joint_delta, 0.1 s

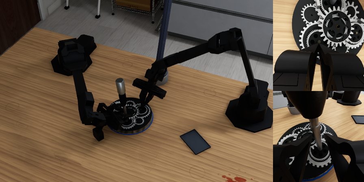R joints 40 58 45 58 102 66, 343 -10 74, -79 43 -45, 46 89 3, 30. L joints 76 22 99 -25 47 -90, 241 24 43, 37 -16 -92, -4 -99 16, 0. Camera 1323 502 1231, -66 -31 -68, -41 91 -1

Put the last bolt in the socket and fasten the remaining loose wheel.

R497458576510450489500 L500500500500500500501
